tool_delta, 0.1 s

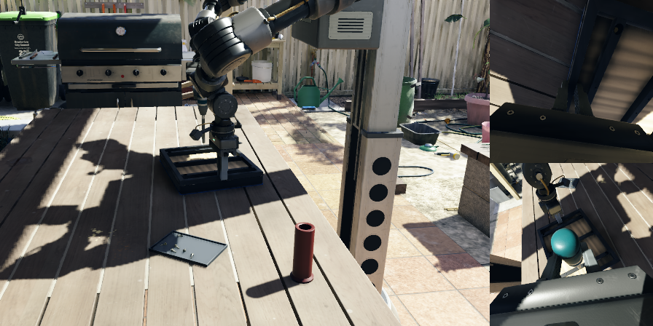R -131 317 1515, 5 65 -75, -100 0 -6, 36. L -57 498 1273, 0 100 0, -35 0 94, 13. Base. Camera 543, 1 34 94, 100 -2 0

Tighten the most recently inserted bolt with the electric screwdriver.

R512560513480501516465 L500500499500500500487 B500500500
